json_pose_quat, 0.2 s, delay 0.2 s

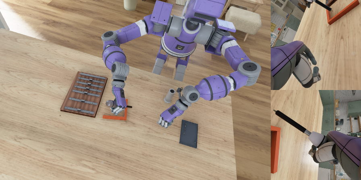R 692 -282 127, 59 -40 -70, 58 82 1, 0, tips 35 64 102, 20 37 69, 6 36 68, -9 33 63. L 626 8 56, 23 17 -96, -63 78 -1, 1, tips 17 -35 106, 18 -58 108, 7 -43 74, -10 -40 66. Base. Camera 1077 -156 902, -59 -5 -81, -26 96 13
{"right": {"position": [0.692, -0.282, 0.127], "rotation": [0.371, 0.282, 0.878, -0.111], "gripper": 0.000, "thumb": [0.035, 0.064, 0.102], "index": [0.020, 0.037, 0.069], "middle": [0.006, 0.036, 0.068], "ring": [-0.009, 0.033, 0.063]}, "left": {"position": [0.626, 0.008, 0.056], "rotation": [0.140, -0.331, 0.932, 0.043], "gripper": 0.001, "thumb": [0.017, -0.035, 0.106], "index": [0.018, -0.058, 0.108], "middle": [0.007, -0.043, 0.074], "ring": [-0.010, -0.040, 0.066]}, "base": [0.000, 0.000, 0.000]}

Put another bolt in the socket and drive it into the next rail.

{"right": {"position": [0.651, -0.364, 0.156], "rotation": [0.454, 0.347, 0.793, -0.210], "thumb": [0.035, 0.066, 0.101], "index": [0.021, 0.045, 0.056], "middle": [0.006, 0.043, 0.059], "ring": [-0.009, 0.042, 0.055]}, "left": {"position": [0.638, 0.034, 0.055], "rotation": [0.123, -0.533, 0.837, 0.028], "thumb": [0.018, -0.035, 0.106], "index": [0.019, -0.058, 0.107], "ring": [-0.010, -0.041, 0.065]}}
